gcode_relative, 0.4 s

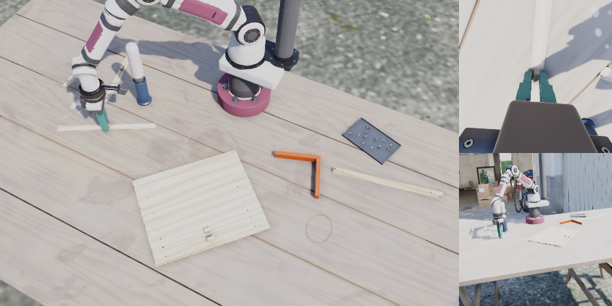R 305 -318 16, 0 -1 -100, -87 -49 0, 10. Camera 862 392 1091, -49 -25 -83, -46 89 0

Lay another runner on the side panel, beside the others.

G91 G1 X0.0 Y0.0 Z0.0 A0.0 B0.0 C0.0 S0.0
